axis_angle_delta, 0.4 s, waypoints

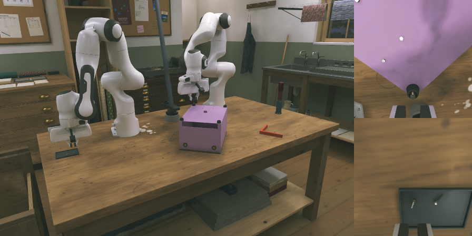R 171 -701 50, 0 0 -100, -8 -100 1, 11. L 263 11 213, 0 0 -100, -10 -100 0, 17. Camera 1519 -845 592, -82 48 -32, 51 86 -3

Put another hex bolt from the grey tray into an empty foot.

right position: 0.0 0.0 0.0
left position: 0.0 0.0 0.7; rotation: 0.67 0.73 -0.14 0.2
